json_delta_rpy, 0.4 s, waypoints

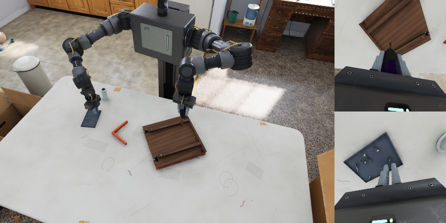R 531 -263 33, 0 0 -100, -100 -7 0, 8. L 449 331 265, 0 0 -100, 0 -100 0, 33. Base. Camera 1174 589 1166, -58 -28 -76, -45 89 1

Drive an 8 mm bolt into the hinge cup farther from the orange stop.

{"right": {"position": {"x": -0.4, "y": -2.3, "z": -2.5}, "rotation": {"roll": 0.0, "pitch": 0.0, "yaw": -1.5}, "grip": 0.17}, "left": {"position": {"x": -0.2, "y": -0.3, "z": 1.2}, "grip": 0.00}}
